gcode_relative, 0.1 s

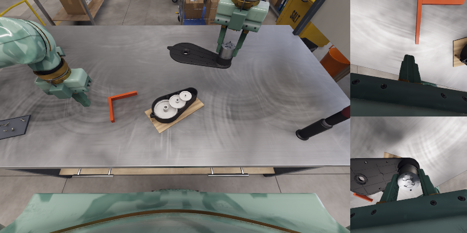R 554 -162 1023, -1 0 -100, -41 -91 0, 41. L 433 299 913, 0 -1 -100, 9 -100 1, 0. Base. Head 0 60. Camera 164 0 1284, 50 0 -87, 0 -100 0

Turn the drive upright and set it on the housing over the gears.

T1 G91 G1 X0.1 Y12.5 Z0.9 A0.0 B-0.1 C4.5 S30.2
